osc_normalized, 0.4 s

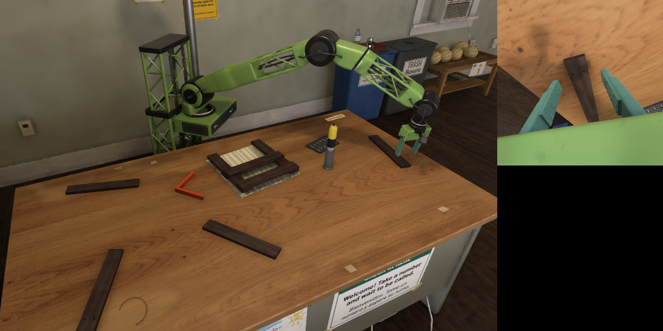R 1094 -50 70, -8 11 -99, -82 -57 0, 71. Base. Camera 918 -1498 876, -30 77 -56, 93 36 -1

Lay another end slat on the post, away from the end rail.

[-0.228, 0.396, -0.190, -0.137, -0.098, -0.011, -0.20, 0.000, 0.000, 0.000]
